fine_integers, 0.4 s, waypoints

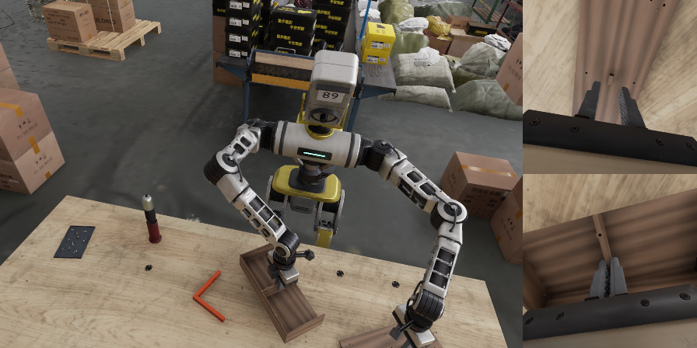R 454 -33 90, 0 0 -100, 76 65 0, 4. L 539 351 75, 0 -1 -100, -88 -48 0, 30. Base. Camera 1078 -28 1077, -75 -12 -65, -21 97 7
45415,-3256,8994,13084,28554,81,435,53865,35086,7454,27007,-15951,29,2975,0,0,0

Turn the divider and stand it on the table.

41717,-3959,8934,8127,30415,62,0,53859,35084,7459,27001,-15964,24,2975,-9,-3,-1
